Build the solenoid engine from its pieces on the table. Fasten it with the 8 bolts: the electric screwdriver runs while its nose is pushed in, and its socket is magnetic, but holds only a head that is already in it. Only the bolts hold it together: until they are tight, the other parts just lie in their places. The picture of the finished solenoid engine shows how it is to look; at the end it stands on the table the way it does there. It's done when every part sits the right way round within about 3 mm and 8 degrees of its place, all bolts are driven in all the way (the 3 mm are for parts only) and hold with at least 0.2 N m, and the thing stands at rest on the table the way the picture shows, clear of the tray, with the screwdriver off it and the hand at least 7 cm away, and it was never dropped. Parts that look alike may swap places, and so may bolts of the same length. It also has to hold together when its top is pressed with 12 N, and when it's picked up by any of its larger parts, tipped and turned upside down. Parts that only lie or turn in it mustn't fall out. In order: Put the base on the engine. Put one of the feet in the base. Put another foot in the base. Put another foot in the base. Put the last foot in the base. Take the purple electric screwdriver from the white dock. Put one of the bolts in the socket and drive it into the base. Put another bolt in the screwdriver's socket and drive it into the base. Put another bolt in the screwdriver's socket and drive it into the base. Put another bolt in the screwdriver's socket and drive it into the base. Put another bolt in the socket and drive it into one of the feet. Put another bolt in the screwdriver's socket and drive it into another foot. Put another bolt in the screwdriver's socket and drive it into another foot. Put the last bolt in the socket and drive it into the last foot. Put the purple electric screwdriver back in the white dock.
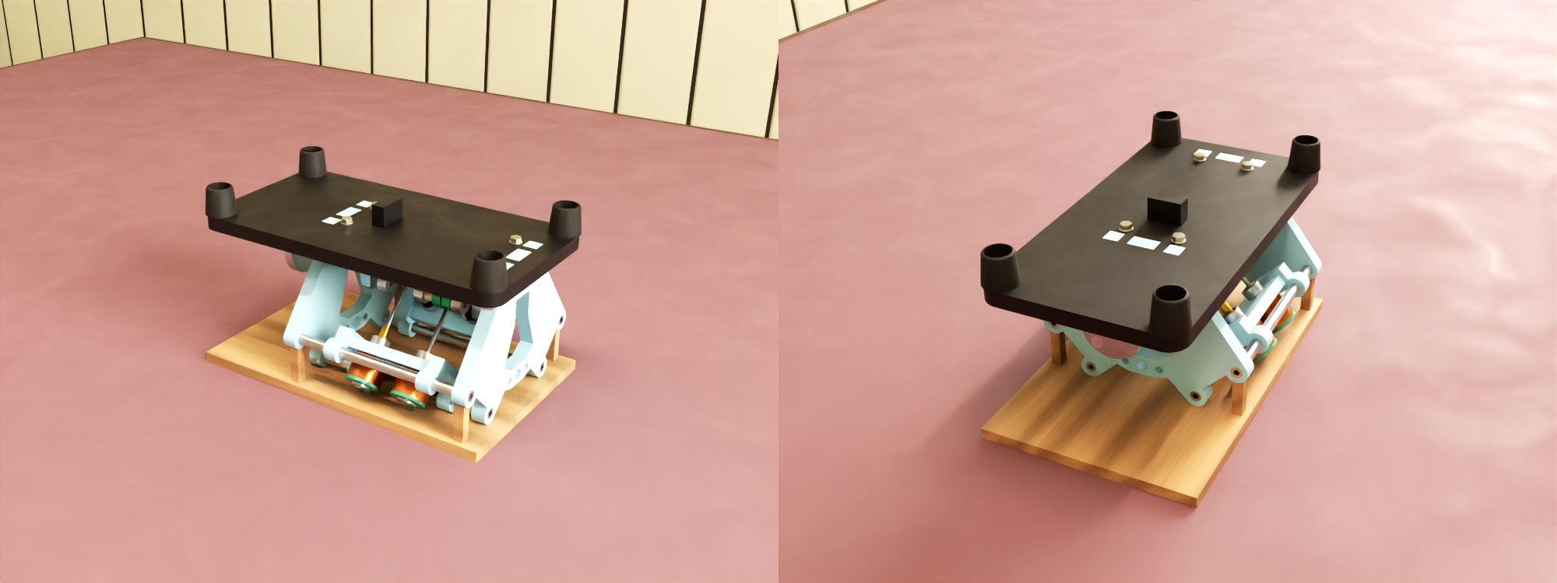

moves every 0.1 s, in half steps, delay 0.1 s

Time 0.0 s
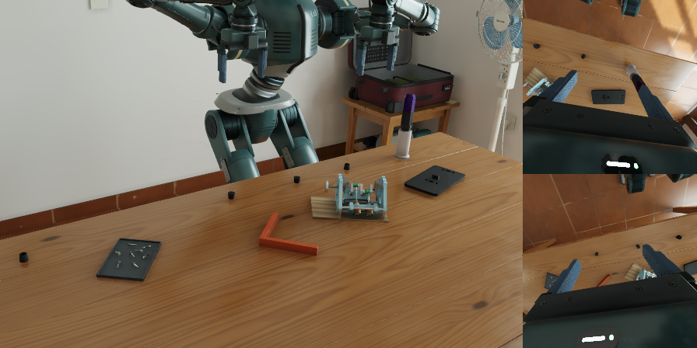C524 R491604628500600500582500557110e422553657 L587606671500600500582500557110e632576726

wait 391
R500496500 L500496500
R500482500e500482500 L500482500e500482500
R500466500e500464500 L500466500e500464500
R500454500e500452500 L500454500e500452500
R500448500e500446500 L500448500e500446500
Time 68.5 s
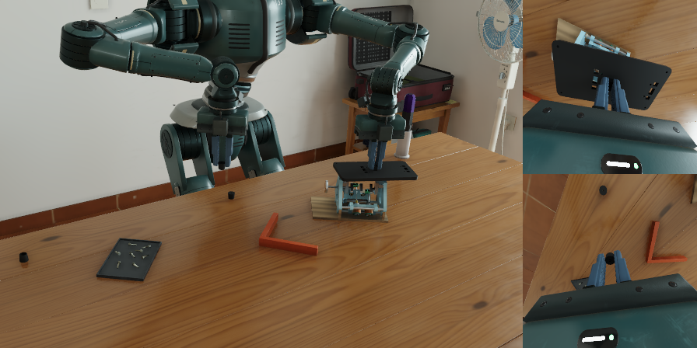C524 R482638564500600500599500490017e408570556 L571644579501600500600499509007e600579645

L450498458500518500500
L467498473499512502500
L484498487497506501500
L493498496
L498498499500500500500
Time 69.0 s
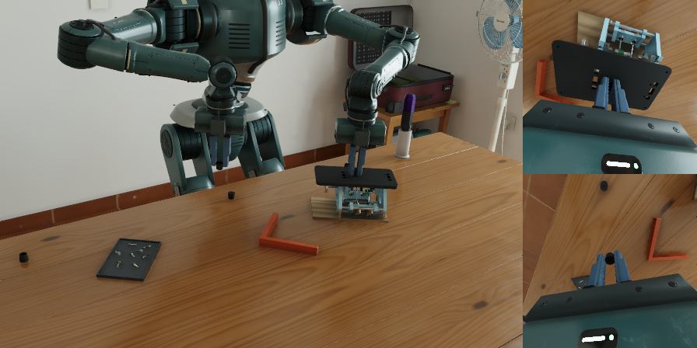C524 R481638564499600499599501490017e408569556 L561644571500600500600500497007e595579638

hold
hold
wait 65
L500500504
L500502512503500499500
L499504522507500499500
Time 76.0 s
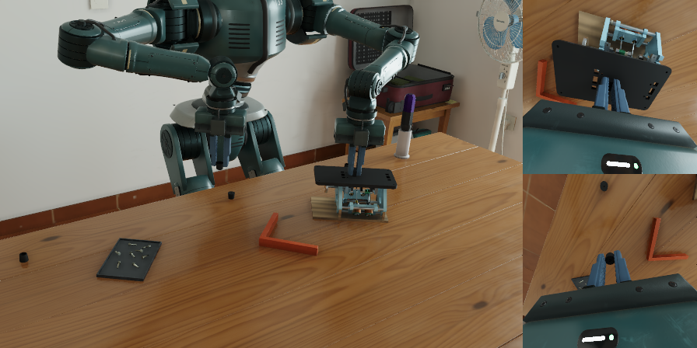C524 R481638564499600499599501490017e408570556 L561644572500600500600500497007e595579638

L496508532510500499500
L497508535510500499500
L499508531507500499500
L500506521504500500500
L502506513504500500500
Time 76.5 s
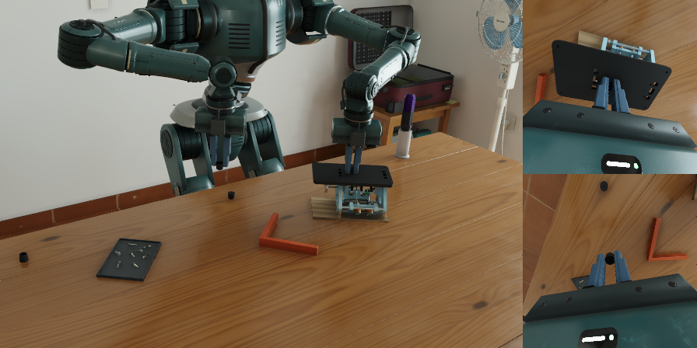C524 R481638564499600499599501490017e408570556 L560646579501600507600499497007e596580640

L502506505
L501506503
hold
hold
hold
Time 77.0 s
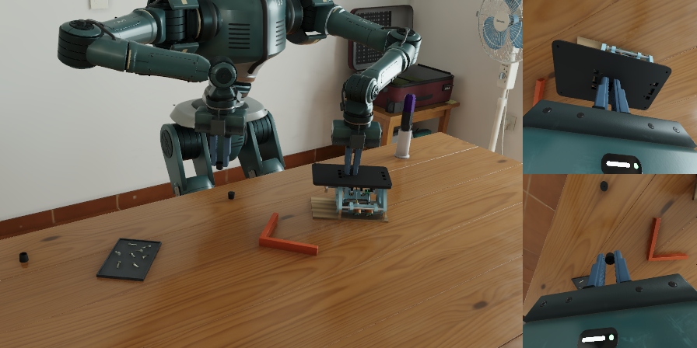C524 R481638564499600499599501490017e408569556 L561647581501600509600500497007e597581641

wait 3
L500502500
hold
L502504501
hold
L503502499
L504502500
L504502500
L504502500
L504500500
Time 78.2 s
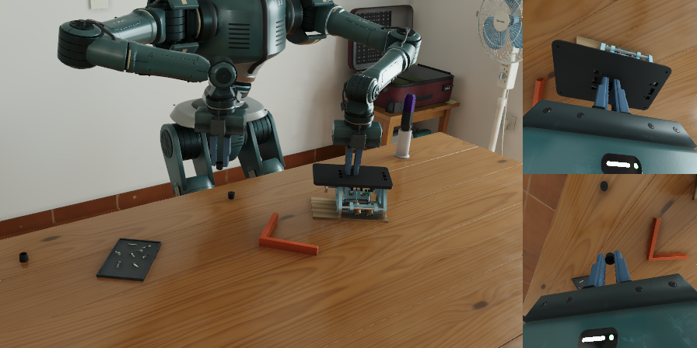C524 R481638564499600499599501490017e408570556 L561647581501600509600500496007e597581641

hold
L503500499
hold
L500500500
L500502500
L499502502
hold
L500500504
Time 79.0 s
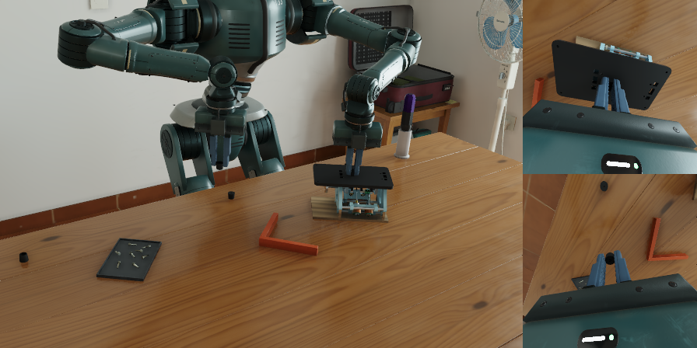C524 R481638564499600499599501490017e408569556 L561647581501600509600500497007e597581641

hold
L500500504
L500500504500500500500
L500502504497500501500
L500502504496500500500
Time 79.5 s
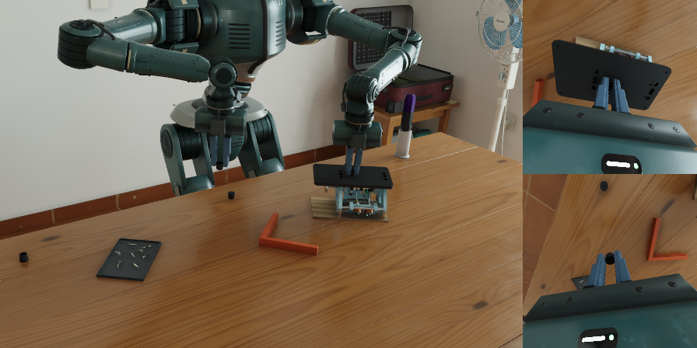C524 R481638564499600499599501490017e408570556 L561648582501600508600499497007e598581642

L501502503496500500500
L501502503496500500500
L499502502496500500500
L499504502496500500500
L500504500497500501500
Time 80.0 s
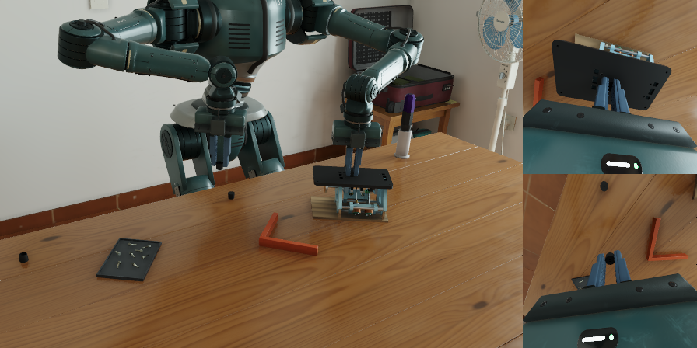C524 R481638564499600499599501490017e408570556 L561649582501600502600499497007e599581645

L500502500497500501500
L500502500
L501502498
L501506498
hold
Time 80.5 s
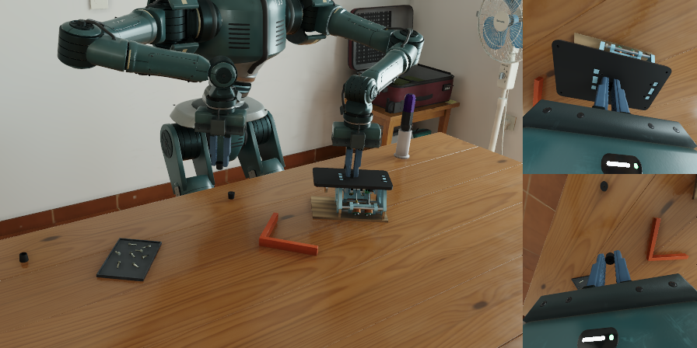C524 R481638564499600499599501490017e408569556 L561650582501600501600499497007e600582645

hold
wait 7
Le499512502
hold
hold
hold
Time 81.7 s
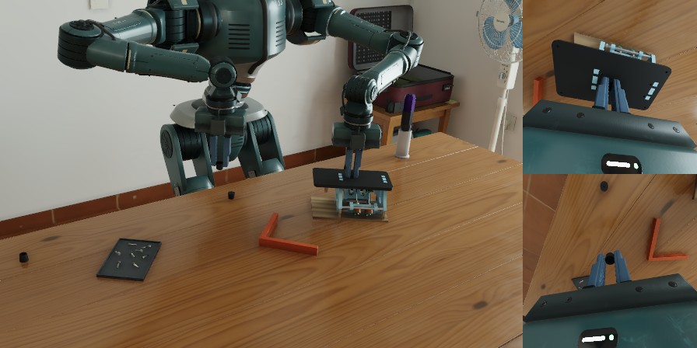C524 R481638564499600499599500490017e408570556 L561650582500600500600500496007e600584645

hold
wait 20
L500502500500500500514
R504496500502500497500
R510492503505504496500
R521488507508508491500 L498500499
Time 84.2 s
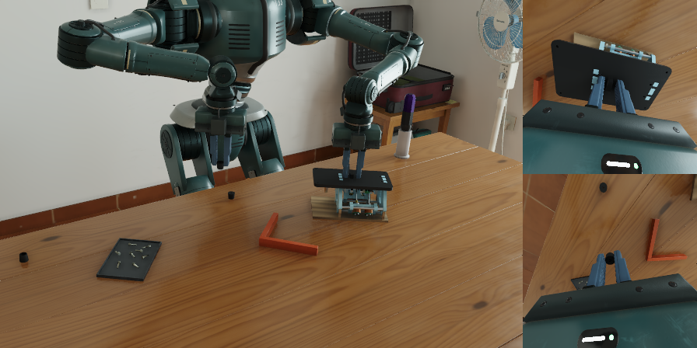C524 R482637564501600501599499488017e408570556 L561650582501600500600500497021e600584645

R534482510514512483500
R543476513519514478500 L500498500
R551470515521518475500e497494501 L500494500500500500507
R556466520524520474500 L500486500500498500500
R557464521525518472500 L499478502499496502500
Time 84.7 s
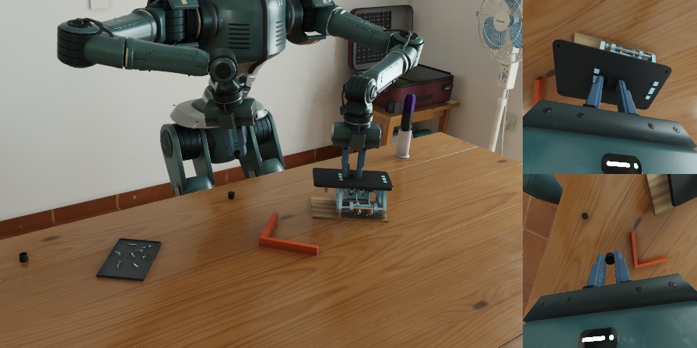C524 R493631568520597515595484474017e408569556 L561649582501600500600500497028e600583645

R555468521526518473500 L499468502497488505500
R554468519528518474500 L498460499495476509500
R554466519530516475500 L499458502494460515500
R554464519529516477500 L499464506493446521500
R554462519529516477500 L501468507493440526500
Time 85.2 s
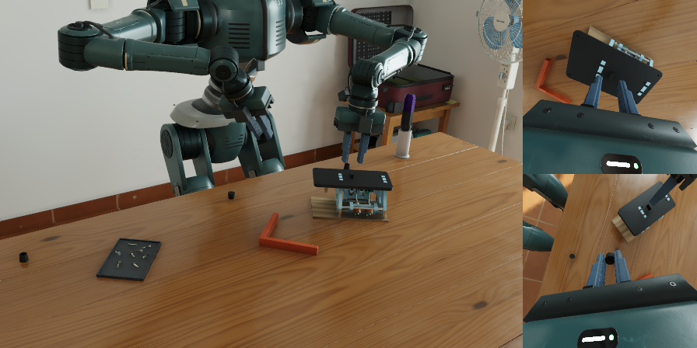C524 R510620574548581535582472451017e409571556 L561638582490599494596511527028e604581651

R553460516531514478500 L500470509495436529500
R551460515532514479500e512508495 L500470509498434533500
R551460515532514479500 L498472508499436534500
R550462517532512479500 L496474507503438536500
R549462516532510479500 L496472507506438538500
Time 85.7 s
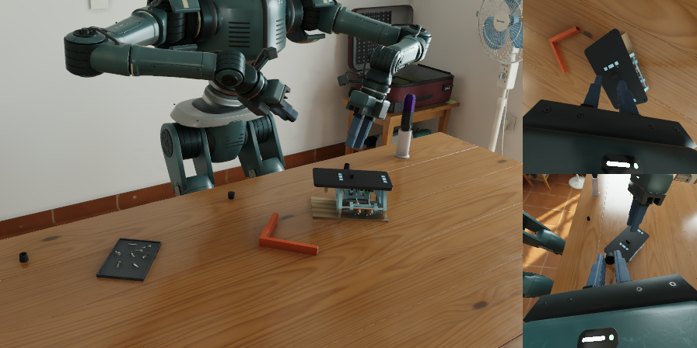C524 R523610578566559547570474434017e412574555 L561631584470593480561535572028e609582662

R548462517534510480500 L497470505510440540500
R546462516536508481500 L499472506512442541500
R549460516536506481500 L499470506513444542500
R551460515536506481500 L498468508517446544500
R550462517536506481500 L498468508519448547500
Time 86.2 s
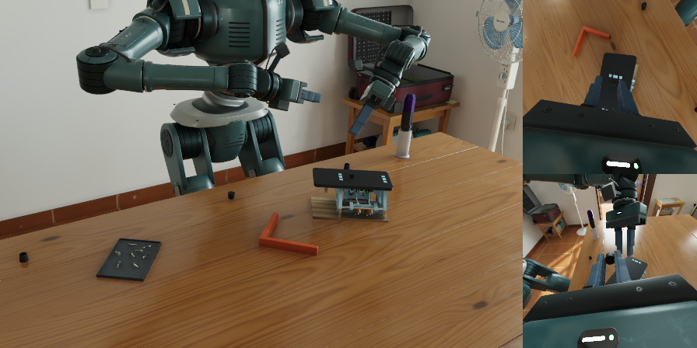C524 R538598583579524556560488421017e420584553 L560621586449579466491534593028e612585676

R548464517533504482500e538542498 L499468506521450548500
R543470517527502485500 L499468506523452549500e506504535
R539476517520502488500 L501470507525456550500
R527484513513502493500 L502468508528458552500
R516492509506500497500 L501468510529460555500
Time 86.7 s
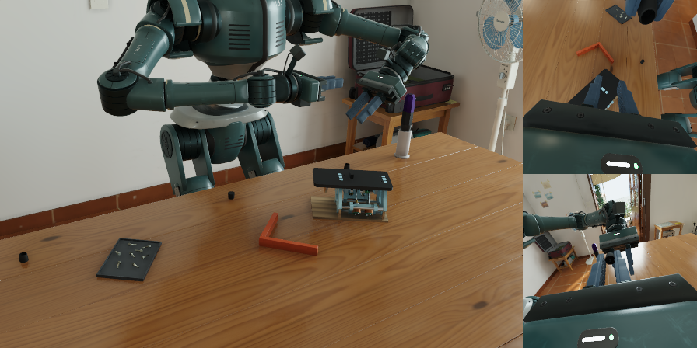C524 R549591587582502558558499418017e428593553 L560614588435562456445501583028e613586685

R508496507503500499500 L500468509529464555500
L500468509532468554500
L500466509534470558500
L499468511534474558500
L501466510534478558500
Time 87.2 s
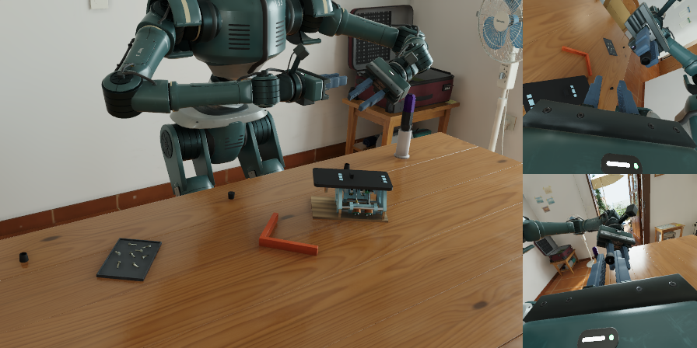C524 R551590588582500557557500418017e431594553 L560604591422535448439439550028e613588695

L501466510536480559500
L502468508539484558500e499498518
L502468508538488560500
L500470504535490556500
L495472502532494550500
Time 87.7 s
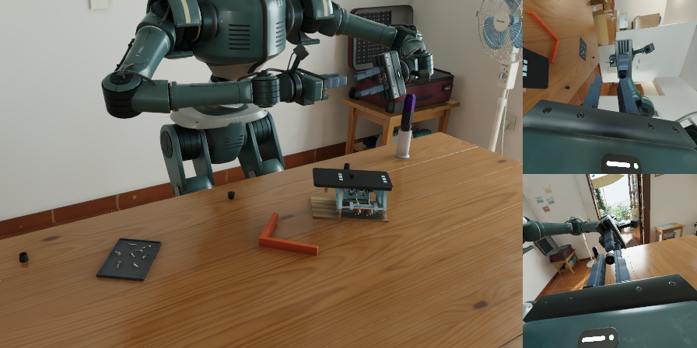C524 R551590588582500557557500418017e431594553 L561595594418509444480403514028e612589699

L489476496522498538500
L483484490516498525500
L484492488509498512500
L487498490503500504500
L490500494
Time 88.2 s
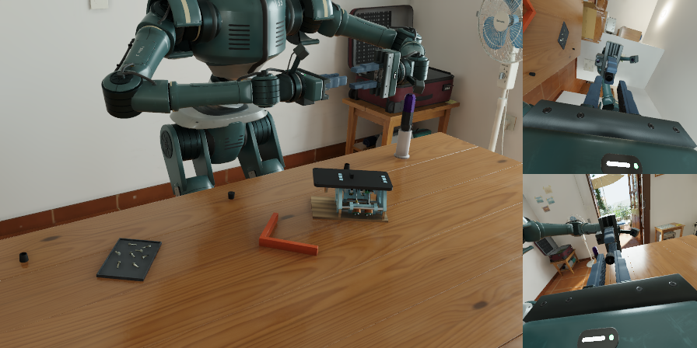C524 R551590588582500557557500418017e431594553 L557591592418500443501400500028e612590697

hold
L500500500
hold
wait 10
L497500498
L493500496
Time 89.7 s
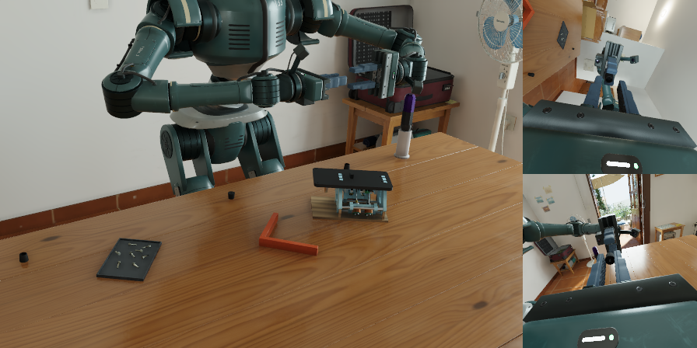C524 R551590588582500557557500418017e431594553 L556591591418500443500400500028e612590697

L485502494
L482502492
L483500490
L484500491
L490500494
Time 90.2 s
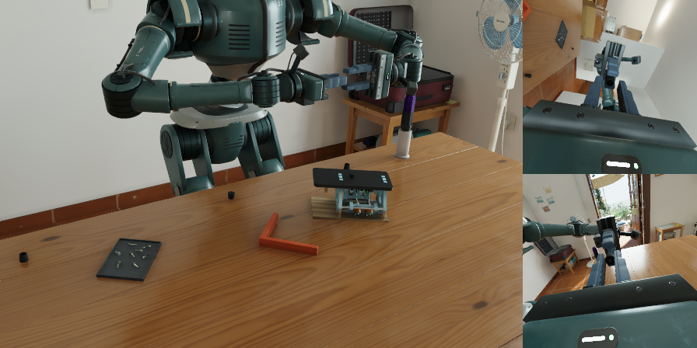C524 R551590588582500557557500418017e431594553 L552591589418500443500400500028e612591694

L493500496
hold
L498500499
L500500500500500500472
L500500500
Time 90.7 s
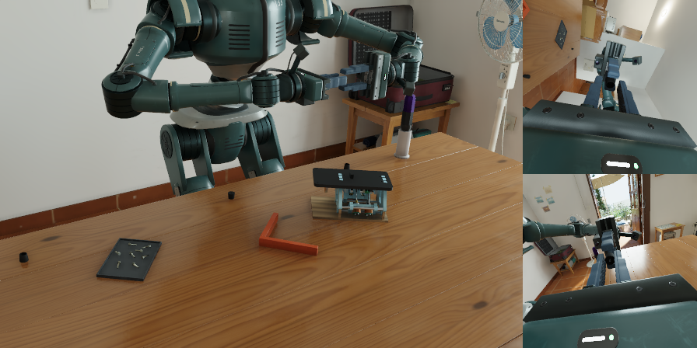C524 R551590588582500557557500418017e431594553 L551591588418500443500400500028e612592693

hold
hold
hold
L500500500
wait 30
R500500500500500500514
hold
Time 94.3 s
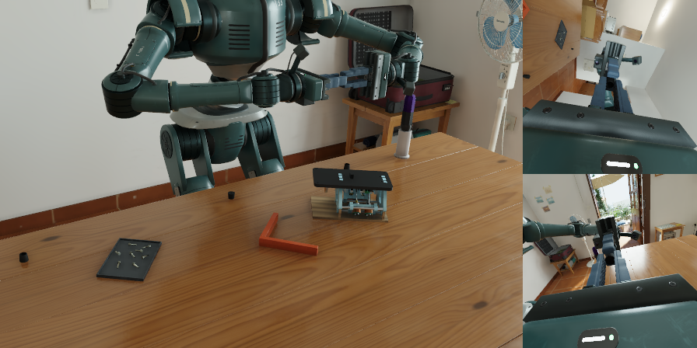C524 R551590588582500557557500418017e431594553 L551591588418500443500400500015e612592693

hold
hold
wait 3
R498502499
R497502496
R489500491
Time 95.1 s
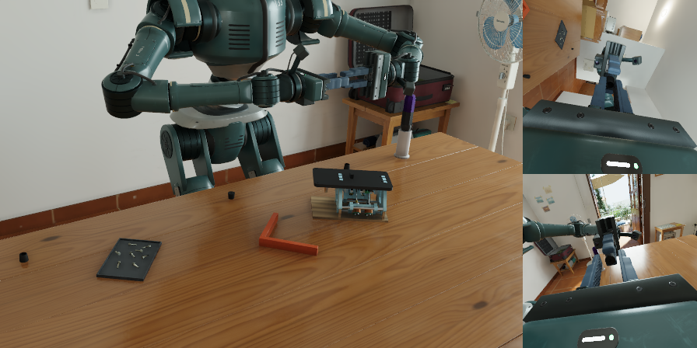C524 R550590588582500557557500418031e430594553 L551591588418500443500400500015e612592693

R478500486
R469506482498500503500 L503504499502500497500
R463516484492500509500 L505510498504500493500
R462530490488500514500 L509520500510500487500
R461540501485500519500 L513530501515500481500
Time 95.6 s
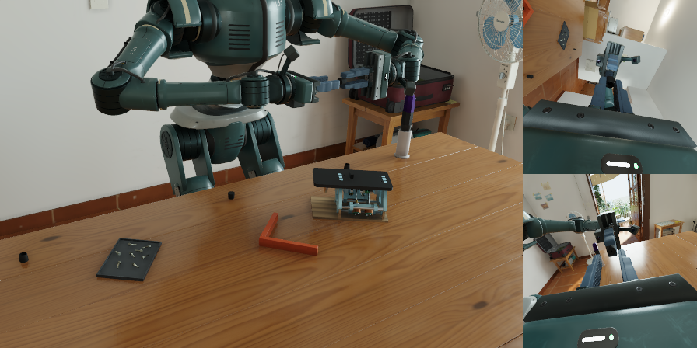C524 R543593584582507557557500418031e422591554 L552593588418504443497400498015e612589693

R460548505482500524500 L519536499518500476500
R459552507480500528500 L522540498520500472500
R459554507479498529500 L522542501521500471500
R459554507477498528500 L524542502521500471500
R459556507478500527500 L524542502521500471500
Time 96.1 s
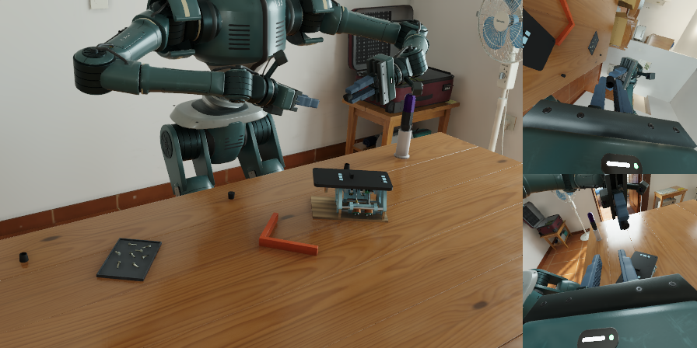C524 R532607585576536554558499418031e414579554 L557603588423534447472406480015e614581691

R459556507480500528500e491460500 L522540501521500471500e504464481
R459556507480498528500 L522536501521500471500
R458558509479498529500 L524536502521500471500
R457558508479498529500 L526538503521498471500
R454552504478498527500 L529538502521498471500
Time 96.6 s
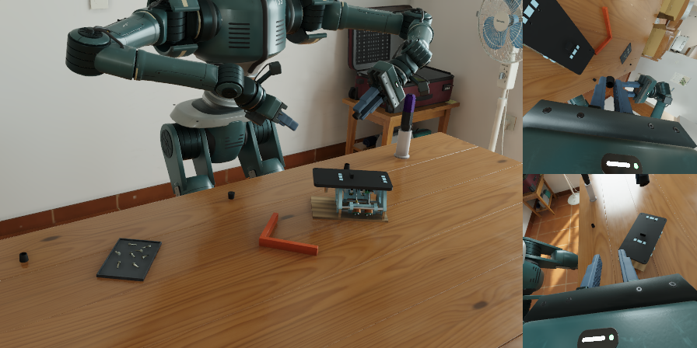C524 R520623588562565544559498419031e413571554 L564614589437564457448423463015e615572685

R452550503478498527500 L529538502520500472500
R451552505479500529500 L529538502520500472500
R454552509479500529500 L528538504521500471500
R457552508480498528500e525492491 L528538504521500471500
R456550505480498528500 L530536503521500471500
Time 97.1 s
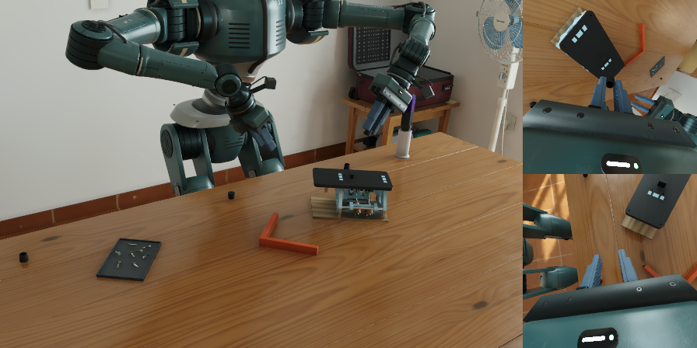C524 R507638589542586529560498420031e416568553 L572625590458586471430449450015e614567676

R455546507479498529500 L529536502521500471500
R455546507479498529500 L528536504521498471500
R456546505480498528500 L527536506519498470500
R459548504480498528500e551508487 L527536506518500471500
R460548505483498527500 L526538503519500474500
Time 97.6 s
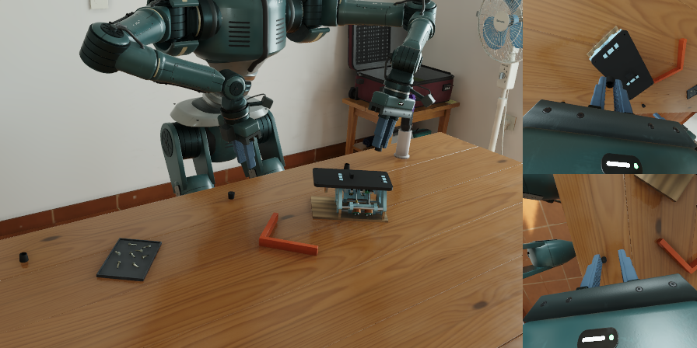C524 R494651591516598511562499422031e427570549 L580635591485598489421481442015e611564665

R466546504486500522500 L521538503514500478500
R473542503488500516500 L512538502511500485500
R482532504491500511500 L506532501507500492500e490502481
R492520502e518510496 L502522501502500497500
R497510501 L500508500e500502500
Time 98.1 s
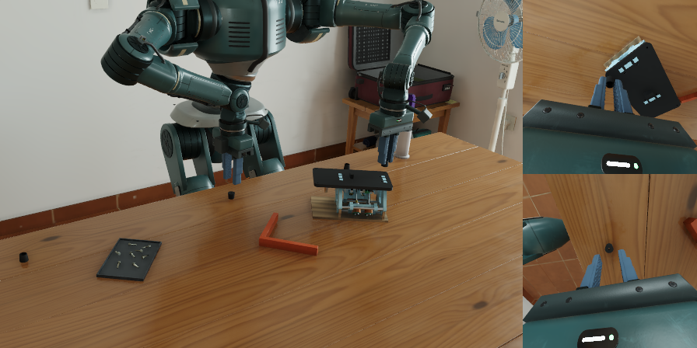C524 R487662592500600500563500422031e435576548 L584645591499600500419500441015e608566658

Re504496500 L499500502
R500502500 L500500500
hold
hold
hold
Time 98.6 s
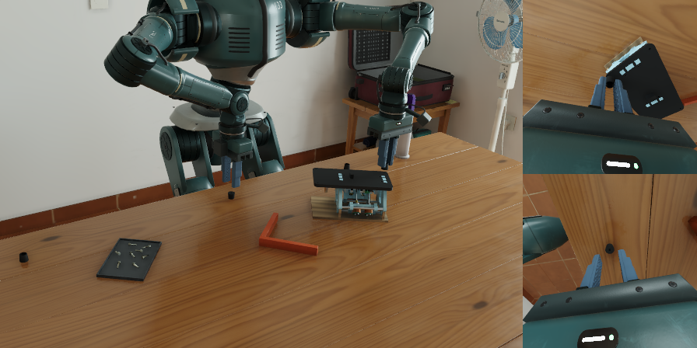C524 R487663592500600499562500422031e435575548 L584645591500600500419500441015e608566658

hold
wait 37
R500506500 L500504500
R502514501 L499506502
R500522500 L497510501
R497526501 L498512499
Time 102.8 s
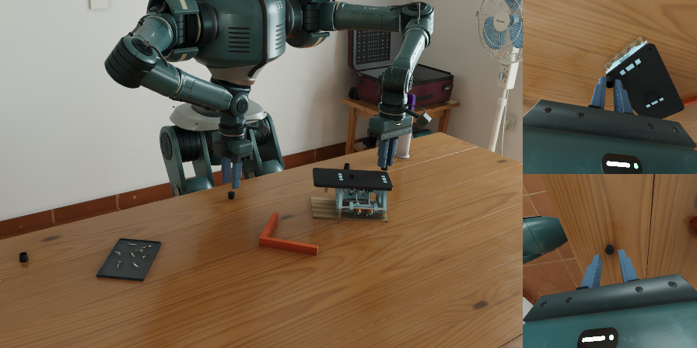C524 R487665592500600499563500422031e436577548 L584646591499600500419499441015e608566658

R499526502 L500508500
R501522503 L502504501
R499516502
R500510500e496512503
R501504498
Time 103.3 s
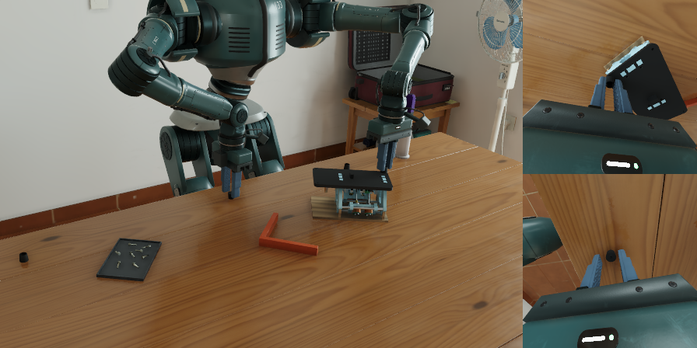C524 R487670592500600500563500422031e437580548 L584648592499600500419499441015e608567658

hold
hold
R500500500500498500469
hold
hold
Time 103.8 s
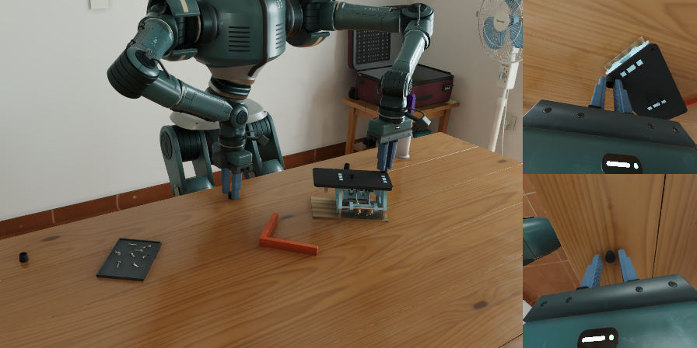C524 R487671592500600500563500422027e437581549 L584648592499600500419500441015e608567658

hold
hold
hold
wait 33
L500500500500500500514
R500490500 L500500500500500500512
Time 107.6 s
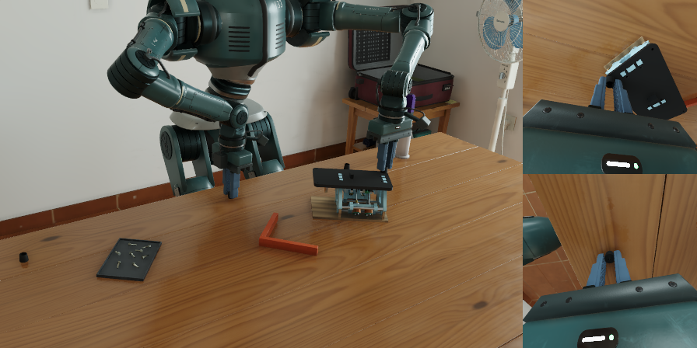C524 R487671592500600500563500422016e437581549 L584648592499600500419499441019e608567658

R501478498
R505464498502502497500
R513454498506502494500
R526446499510500487500 L500498500
R538442498513500480500 L500496500
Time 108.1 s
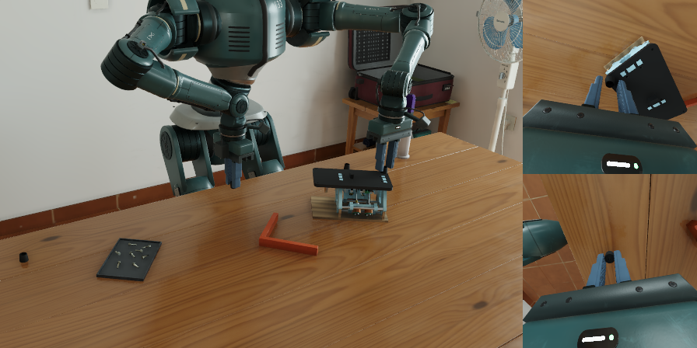C524 R490660591505600503563499422016e432575549 L584648592499600500419500441027e608567658

R544444499518502476500 L500486500499500502504
R548448500520502472500 L498476499
R550450496521502471500 L494468499494500506500
R549450495520500472500 L491462500490500513497
R549448495520500472500 L487462502487500520500
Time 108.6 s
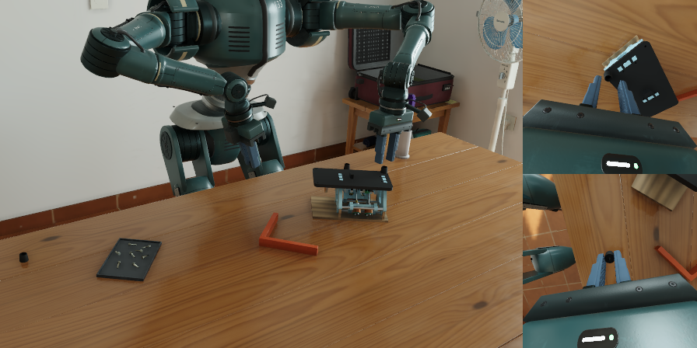C524 R503646591530593521561498421016e421571551 L582641591494600496419493441028e610564662

R550448496521502471500 L484464500484500525500
R550448496521502471500 L479466500482500529500
R550446496521502471500 L479464500479500529500
R549448498520502472500 L480464503480502528500
R547448499522502473500e495506502 L480464503480502528500
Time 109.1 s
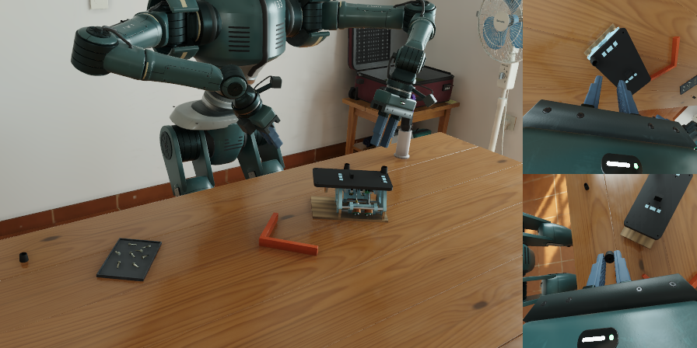C524 R516632590552577536560497420016e416572552 L578632592471594480424465445028e613566672

R545446498523500472500 L478464502481500530500
R544444495521500471500 L481462501481500530500
R545442493520502472500 L481462501480500528500
R546440491522502473500 L481462501480500528500
R545442493523500472500 L482460504480502528500
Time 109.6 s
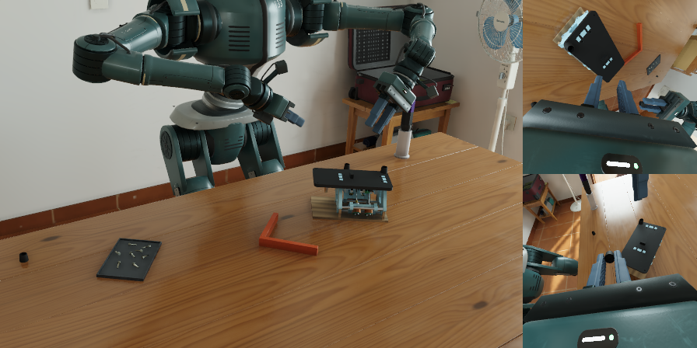C524 R530615588571549550558499419016e417578553 L572620592445575462440434456028e615571686

R545444493521500471500 L483460502479502529500
R545444493521502471500 L484460500479500529500
R545444493523502472500 L484460500480500528500
R545446493522500473500 L485458503480500528500
R544448495519500474500 L486458504479500529500
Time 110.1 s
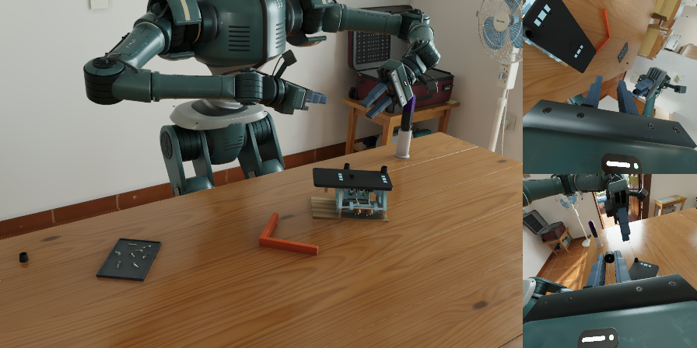C524 R541601587580520556558500418016e421587553 L568610592430552451458414470028e615576693

R538454501517502478500 L487458507479502529500
R534466505512502484500 L485456506480502528500
R524480506508500491500 L485456506480500528500
R515492506 L485458506480500528500
R509498505501500498500 L483460502481500526500
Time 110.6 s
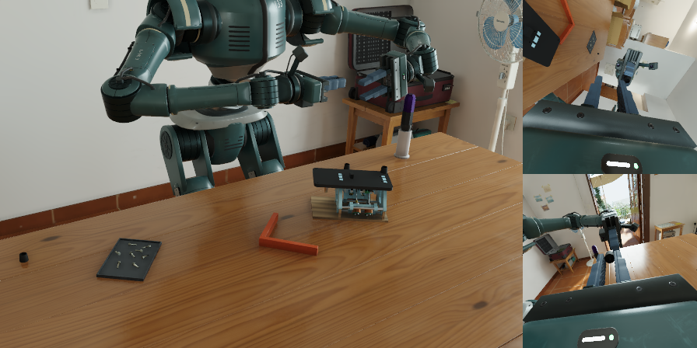C524 R551591587582501557557501418016e431597554 L563597594419517444486401490028e614583700

L480464498485500523500
L478474495488500518500
L476486489491500511500
L479494488
L483498490499500502500
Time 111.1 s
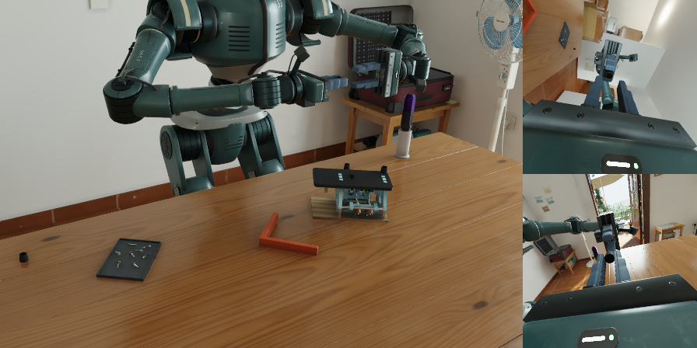C524 R551591587582500557557500418016e431598554 L558590593418500443500400500028e613587699

L491500492
hold
L500500500
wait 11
L498500499
L493502496
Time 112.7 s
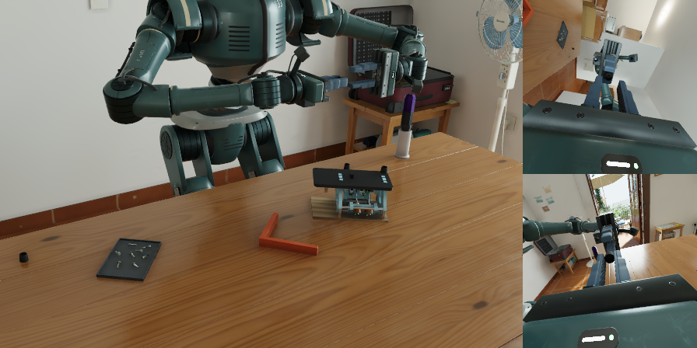C524 R551591587582500557557500418016e431598554 L556590591418500443500400500028e613588697

L487502490e502498488
Re498494495 L483502486
L483502486
L486502488
L489500491
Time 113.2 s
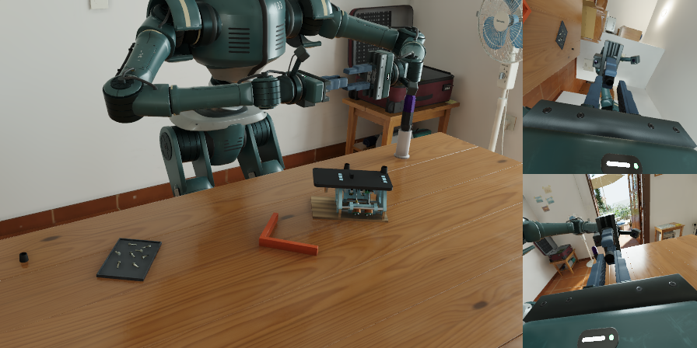C524 R551591587582500557557500418016e431597553 L552591588418500443500400500028e613589693

L491500495
L495500497
hold
hold
L500500500500500500472
hold
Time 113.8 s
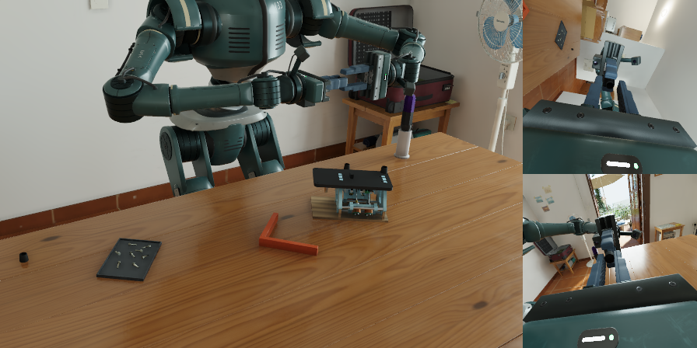C524 R551591587582500557557500418016e431597553 L551591587418500443500400500028e613589692

hold
hold
L500498500
hold
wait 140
L500498500500500500515
